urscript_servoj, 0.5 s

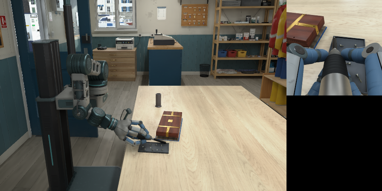R joints 53 43 65 121 -60 8 37, 424 -377 806, 88 9 -47, -28 -70 -65, 25, tips 0 -27 156, 29 0 157, 0 17 157, -16 0 157. Torso joints 588. Base. Camera 431 -1495 1374, -1 95 -30, 100 1 -1
servoj([0.9298, 0.7512, 1.1288, 2.1132, -1.0543, 0.1423, 0.6417])
rq_move(215)
set_thumb([0.000, -0.027, 0.156])
set_index([0.029, 0.000, 0.157])
set_middle([0.000, 0.017, 0.157])
set_ring([-0.016, 0.000, 0.157])
set_torso([0.588])
set_base([0.000, 0.000, 0.0000])

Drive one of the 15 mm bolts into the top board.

servoj([0.9160, 0.7687, 1.1301, 2.1168, -1.0555, 0.1212, 0.3064])
rq_move(239)
set_thumb([0.000, 0.000, 0.141])
set_index([-0.018, -0.004, 0.121])
set_middle([0.002, -0.017, 0.133])
set_ring([0.017, -0.004, 0.134])
set_base([0.000, 0.000, 0.0001])
